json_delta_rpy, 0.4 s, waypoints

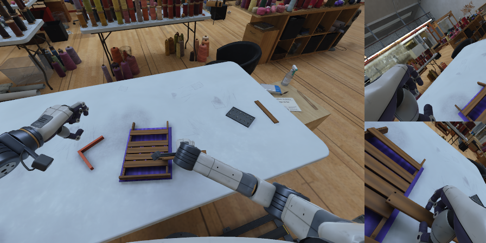R 460 -15 57, 0 0 -100, 100 0 0, 15, tips 16 26 107, 17 66 108, 6 45 63, -10 43 56, -22 42 51. L 467 299 299, 53 -21 -82, -77 28 -57, 27, tips 16 -18 106, 16 -76 107, 6 -43 74, -10 -40 66, -21 -39 60. Base. Head -3 49. Camera 127 -4 684, 65 -3 -76, -5 -100 0

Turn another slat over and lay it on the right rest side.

{"right": {"position": {"x": 0.0, "y": 0.0, "z": 0.2}, "grip": 0.00, "thumb": {"thumb_x": -0.2, "thumb_y": 8.0, "thumb_z": -3.1}, "index": {"index_x": 2.1, "index_y": -10.0, "index_z": -4.5}, "middle": {"middle_x": 0.0, "middle_y": -0.2, "middle_z": 0.1}, "ring": {"ring_x": -0.2, "ring_y": 0.3, "ring_z": -0.2}, "little": {"little_x": 0.7, "little_y": -0.9, "little_z": 0.6}}, "left": {"position": {"x": 0.0, "y": -0.2, "z": 0.0}, "rotation": {"roll": -0.1, "pitch": 0.1, "yaw": 0.0}, "thumb": {"thumb_x": -0.1, "thumb_y": 0.2, "thumb_z": -0.1}, "index": {"index_x": -0.3, "index_y": 0.0, "index_z": -0.1}, "middle": {"middle_x": 0.0, "middle_y": 0.0, "middle_z": 0.1}, "ring": {"ring_x": 0.0, "ring_y": 0.0, "ring_z": 0.1}, "little": {"little_x": 0.2, "little_y": -0.1, "little_z": -0.5}}, "base": {"forward": -4.3, "left": 13.5, "turn_left": 0.0}}
